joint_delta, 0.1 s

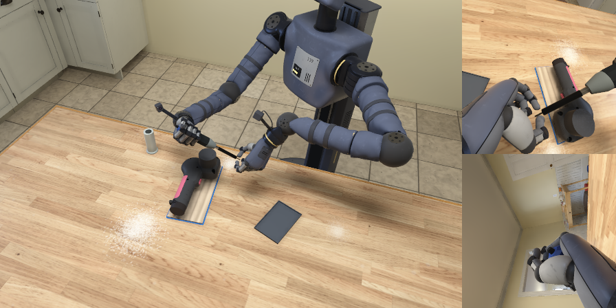R joints 46 -1 -28 62 134 -45 42, 643 92 327, -22 60 77, 74 61 -26, 0, tips 36 65 102, 20 38 70, 5 36 70, -9 30 65, -22 29 64. L joints 91 61 -101 129 47 -58 147, 515 147 148, 27 -72 -64, -70 -61 39, 3, tips 18 -33 106, 18 -60 108, 6 -43 74, -10 -41 66, -21 -39 60. Torso joints 613. Base. Camera 992 856 1016, -38 -60 -70, -84 53 0

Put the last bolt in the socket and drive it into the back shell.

R500501498504499504504500t498505497i501506485m500508483r499515491l499510485 L500500500501500499500501t500500499i500500500m500500500r500500500l500500500 B500500500
